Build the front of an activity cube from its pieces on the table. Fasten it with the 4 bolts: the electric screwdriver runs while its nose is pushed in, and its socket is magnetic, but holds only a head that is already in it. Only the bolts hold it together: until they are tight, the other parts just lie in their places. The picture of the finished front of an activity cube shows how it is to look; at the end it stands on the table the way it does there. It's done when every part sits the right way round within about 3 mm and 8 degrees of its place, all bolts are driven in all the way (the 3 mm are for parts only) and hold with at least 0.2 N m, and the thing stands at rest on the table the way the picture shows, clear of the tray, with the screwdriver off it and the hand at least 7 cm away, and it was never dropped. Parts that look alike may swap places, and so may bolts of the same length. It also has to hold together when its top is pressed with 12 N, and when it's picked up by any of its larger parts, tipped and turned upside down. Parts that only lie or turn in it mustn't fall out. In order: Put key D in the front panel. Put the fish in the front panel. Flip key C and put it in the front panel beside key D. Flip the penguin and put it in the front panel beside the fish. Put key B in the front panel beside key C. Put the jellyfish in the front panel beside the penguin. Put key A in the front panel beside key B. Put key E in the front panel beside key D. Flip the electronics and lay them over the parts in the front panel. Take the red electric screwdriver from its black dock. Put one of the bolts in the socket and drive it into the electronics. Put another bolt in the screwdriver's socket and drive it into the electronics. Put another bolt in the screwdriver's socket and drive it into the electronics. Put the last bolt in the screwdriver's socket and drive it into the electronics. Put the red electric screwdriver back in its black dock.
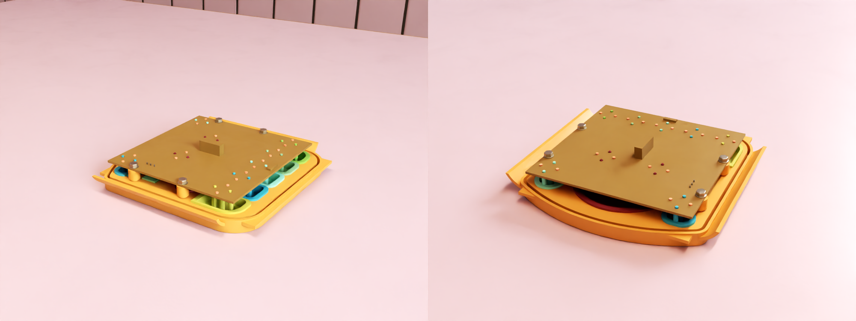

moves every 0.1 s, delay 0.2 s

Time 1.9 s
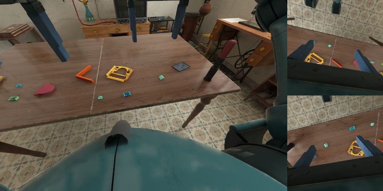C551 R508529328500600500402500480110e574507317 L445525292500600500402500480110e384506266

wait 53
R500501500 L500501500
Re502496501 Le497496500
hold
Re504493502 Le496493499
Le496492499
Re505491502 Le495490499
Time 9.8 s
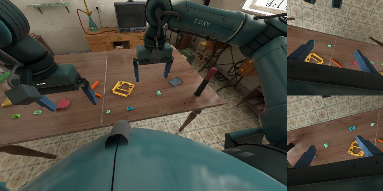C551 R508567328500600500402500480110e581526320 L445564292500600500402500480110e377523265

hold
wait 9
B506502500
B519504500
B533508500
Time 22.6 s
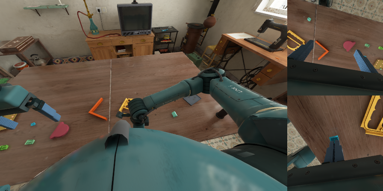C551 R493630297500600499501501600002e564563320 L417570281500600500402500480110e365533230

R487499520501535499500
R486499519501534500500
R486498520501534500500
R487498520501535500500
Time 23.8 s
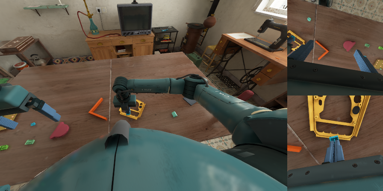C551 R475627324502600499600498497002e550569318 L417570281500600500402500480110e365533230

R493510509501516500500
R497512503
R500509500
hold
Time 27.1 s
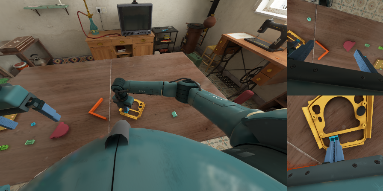C551 R471636331502600500594498467002e544573315 L417570281500600500402500480110e365533230

R500502500
R499503500
hold
R500502499
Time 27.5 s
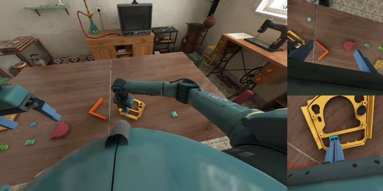C551 R471636331502600500594498467002e544573315 L417570281500600500402500480110e365533230

R500502499
R500503499
hold
R499503499
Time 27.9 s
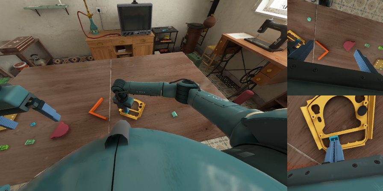C551 R471637331501600500594499467002e543573315 L417570281500600500402500480110e365533230

R499503499
R499503499
hold
R499503499
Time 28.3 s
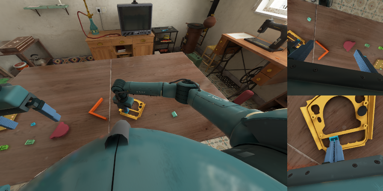C551 R471637331502600500594498467002e543573315 L417570281500600500402500480110e365533230

R499504499
hold
hold
hold
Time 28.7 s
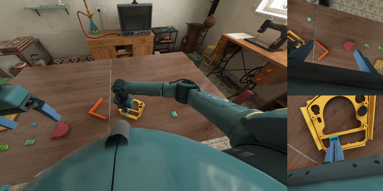C551 R471637331502600500594498467002e543574315 L417570281500600500402500480110e365533230

hold
Re501497503
hold
R500501500
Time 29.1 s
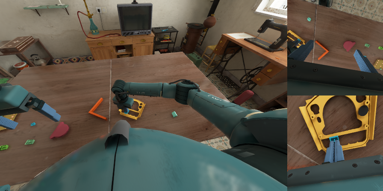C551 R471638330502600500594498467002e543574315 L417570281500600500402500480110e365533230

R500502500
R500503500
hold
hold
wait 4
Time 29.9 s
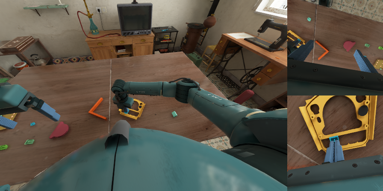C551 R471638331502600500594498467002e543573315 L417569281500600500402500480110e365533230

hold
hold
R500503500500500500514
R500503500500500500507
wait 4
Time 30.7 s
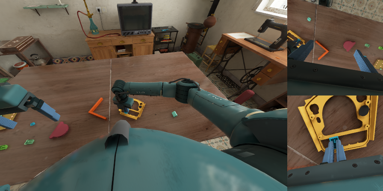C551 R471638330502600500594498467008e543573315 L417569281500600500402500480110e365533230

R500498500
R500492500
R500485500
R500480500
R500480500
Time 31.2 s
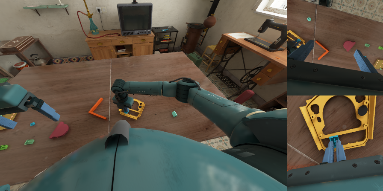C551 R471636330502600500594498467008e543572316 L417569281500600500402500480110e365533230

R500483500
R501489500
R501495500
hold
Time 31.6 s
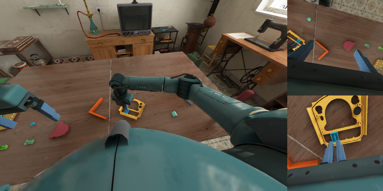C551 R471628330501600500594499467008e544569317 L417569281500600500402500480110e365533230

hold
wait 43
R502500501 L501501500500499500460
R508499503 L505505501500497500460
R516499504 L511511501500494500460
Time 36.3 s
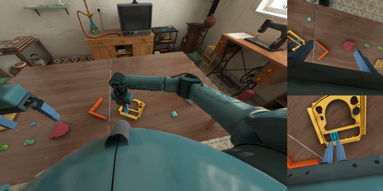C551 R471627330502600500594498467008e544568318 L417569281500600500402500480110e365533230

R526499507 L517519501500490500460
R535498509 L523526502500486500460e502500519
R542497510499500501500 L528531502500484500460
R546497511 L531534502500482500460
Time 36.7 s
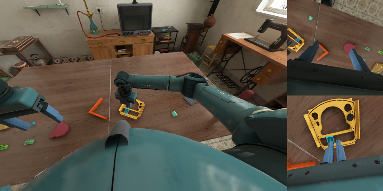C551 R478627332502600500594498467008e551568318 L422574281500600500404500471079e365533234

R548497512 L532536502500481500460
R548497513 L532536503500481500462
R548497513 L533536503501481499500
R548498512500500500500 L533536503501481499500
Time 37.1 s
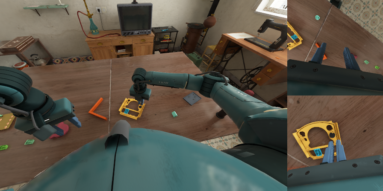C551 R498626337500600499594499467008e570567317 L435589282499600499415499447043e368536248

R548498512 L533536502500480500500
R547498512 L532534503500481500500
R548497513 L530533502501482500500e524523529
R548497512500500500500 L526530502501484500500
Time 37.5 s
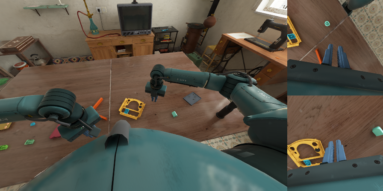C551 R519625342500600499594500467008e587563313 L449605284499600499434499425014e376545265

R547498512 L520526502500488499500
R546498512 L514523501500491499500
R540498510500500500500 L507517500
R533499508 L502512500500499500500
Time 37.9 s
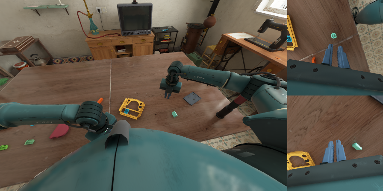C551 R540624348500600500594500467008e601559305 L461619285499600499454499411014e386556276

R523499506 L499506500
R514499504
R506500502
hold
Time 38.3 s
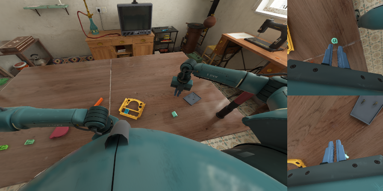C551 R555623352500600500594500467008e608556300 L462625285499600499457499410014e388559276

R500500500
hold
hold
hold
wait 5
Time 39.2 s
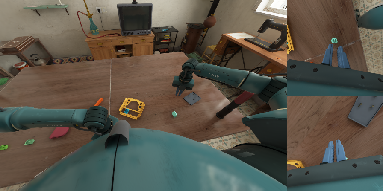C551 R556623352500600500594500467008e609556300 L462625285500600500457499410014e388559276

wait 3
L500505501
L500511501500499500500
L500517501
L499520501500499500500
L499519501
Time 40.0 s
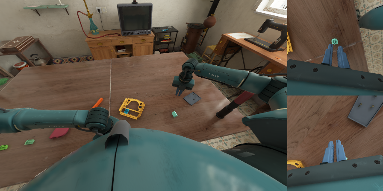C551 R556623352500600500594500467008e609556300 L462628285500600500458499409014e388560276

L499516501501499500500
L500513500
L500509500
L500506500
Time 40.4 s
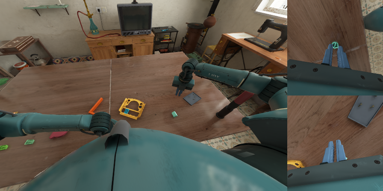C551 R556623352500600500594500467008e609556300 L462636285499600500459500409014e389564274

L500504500
L500503500
hold
hold
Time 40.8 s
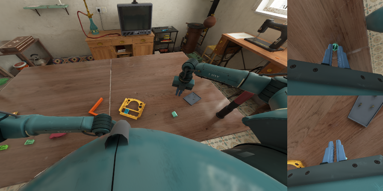C551 R556623352500600500594500467008e609556300 L462638285499600500459500409014e390566274

L500499500500500500494
hold
L500500500
L500500500500500500497
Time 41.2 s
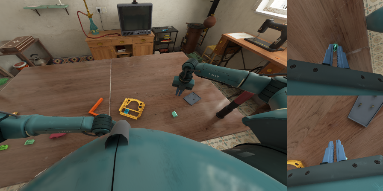C551 R556623352500600500594500467008e609556300 L462638285499600500459500409007e390566274

hold
hold
hold
L500500500500500500497
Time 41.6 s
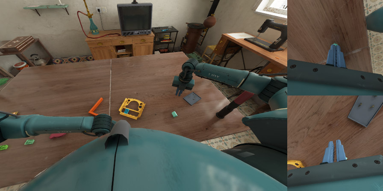C551 R556623352500600500594500467008e609556300 L462638285499600500459500409001e390566274

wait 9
L500495501
L501489501
L504483508500494500500
L509479516500487500500
L516483527500479500500
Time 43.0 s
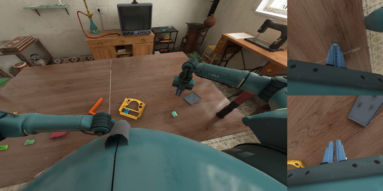C551 R556623352500600500594500467008e609556300 L462635286499600500460500408001e389565274

L521490536500472500500
L523495541500468499500e526503520
L523497542500468499500
L522497542500468500500
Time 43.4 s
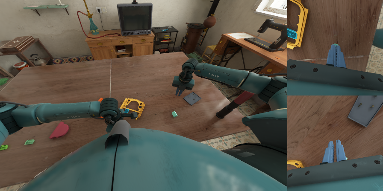C551 R556623352500600500594500467008e609556300 L470629299500600500495500400001e396565280

L522497541500468500500
L523498542501467500500
L523499542501467500500
L523500543501468500500
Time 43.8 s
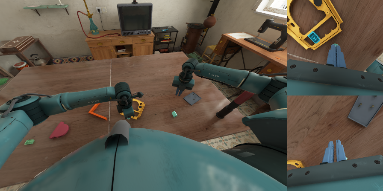C551 R556623352500600500594500467008e609556300 L479627318500600499543499410001e408566288

L522500542501469500500
L520500538501471500500
L517502532501475500500
L514505527502479500500
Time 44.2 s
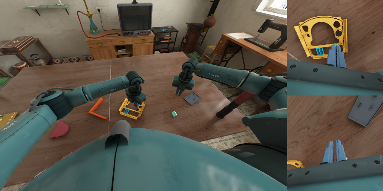C551 R556623352500600500594500467008e609556300 L489627336500600499580500440001e425567294

L511508521502484500500
L506510512501491500500
L502511504
L500508501
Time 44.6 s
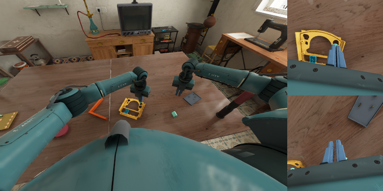C551 R556623352500600500594500467008e609556300 L495630346500600500594500466001e438566297

hold
L500501500
hold
hold
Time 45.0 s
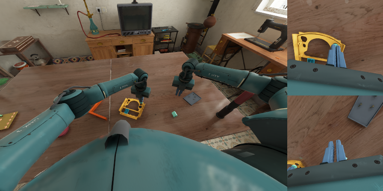C551 R556623352500600500594500467008e609556300 L495633347500600500594500467001e440567296

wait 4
L500501500
L500502499
L500502499
L500502499
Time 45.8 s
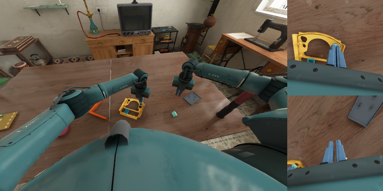C551 R556623352500600500594500467008e609556300 L495633347500600500594501467001e440568296

L500503499
L500503499
L500502499
L500502499
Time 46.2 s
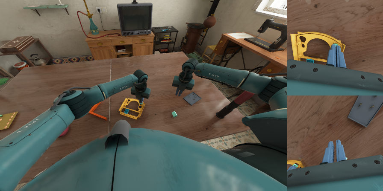C551 R556623352500600500594500467008e609556300 L495634346500600500594500467001e440568296

L500503499
L500503499
L500502499
L500502499
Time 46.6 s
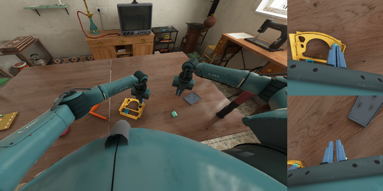C551 R556623352500600500594500467008e609556300 L495635346500600500594500467001e440569296

L500502499
L500502499
L500502499
L500502499
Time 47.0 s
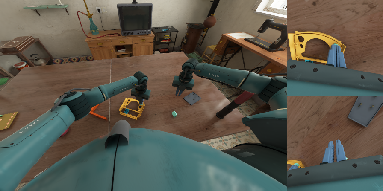C551 R556623352500600500594500467008e609556300 L495636345500600500594501467001e440569296

L500503499
L500503499
L500503499
hold
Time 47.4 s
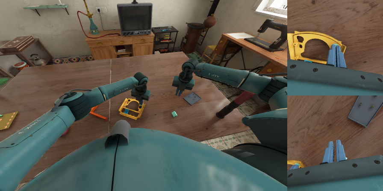C551 R556623352500600500594500467008e609556300 L495637345500600501594501467001e440570295

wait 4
Le498491504
hold
L500503499500500500514
L500503499500500500508
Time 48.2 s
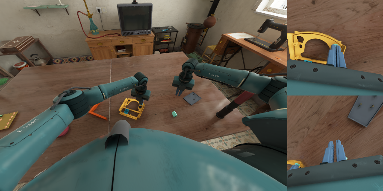C551 R556623352500600500594500467008e609556300 L495637345500600501594501466001e439568296

hold
hold
hold
hold
L500499500
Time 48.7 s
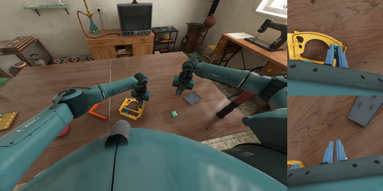C551 R556622352500600500594500467008e609556300 L495637345500600501594501466008e439567296

L499493500
L499487500
L500482500
L501479499
L500481500
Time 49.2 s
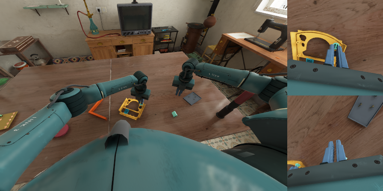C551 R556622352500600500594500467008e609556300 L495634345500600501594501467008e438566297

L500487500
hold
hold
L500500500
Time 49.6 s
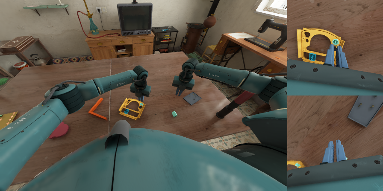C551 R556622352500600500594500467008e609556300 L495626344500600501594501466008e436562298

hold
L500500500
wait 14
R500500499500501501540 L499500500500500500540
R499500495500505500540 L494500498499499500540
R497500490500510500540 L486499494499499500540
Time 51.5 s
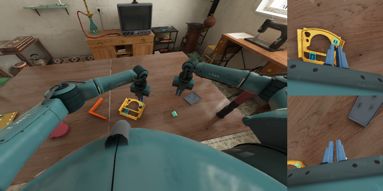C551 R556622352500600500594500467008e609556300 L495626344500600501594501466008e436562298

R495500483499516500533 L476499490500499499540
R494499477499523500500 L467499486500498499540
R492499471499528499500e508497492 L459498483500497500540
R492500468499530499500 L455498482500497500540
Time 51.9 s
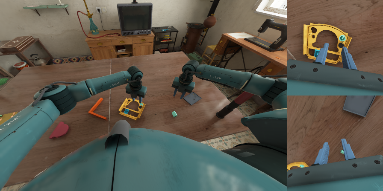C551 R554622346499600499586500449039e610556298 L487626341500600501595500468041e429563297

R491500467499532499500 L452499481499497500536
R492500467499532499500 L452499480499497500500
R492503471499529499500 L453498480499498500500
R493506475499525500500 L452498480499498500500
